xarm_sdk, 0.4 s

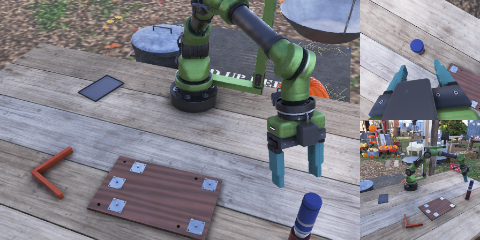R 459 373 985, 28 24 -93, 64 -77 0, 72. Camera 966 331 1502, -72 -29 -64, -36 93 -1
arm.set_servo_cartesian([459.0, 372.8, 985.0, -179.7, -21.4, 39.3])
arm.set_gripper_position(651)

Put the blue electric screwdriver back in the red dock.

arm.set_servo_cartesian([455.7, 370.9, 989.8, -179.7, -21.2, 39.3])
